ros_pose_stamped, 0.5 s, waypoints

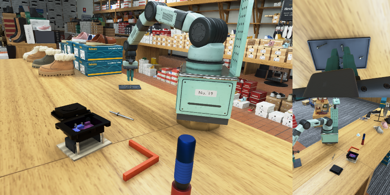R 441 -461 53, 0 0 -100, -88 -47 0, 12. Camera 81 870 389, 17 -93 -32, -98 -19 4
pose: {position: {x: 0.4410, y: -0.4613, z: 0.0530}, orientation: {x: -0.857, y: 0.516, z: 0.002, w: 0.001}}
gripper: {position: 0.0121}

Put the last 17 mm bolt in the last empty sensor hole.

pose: {position: {x: 0.4352, y: -0.4517, z: 0.0150}, orientation: {x: -0.857, y: 0.516, z: 0.000, w: 0.000}}
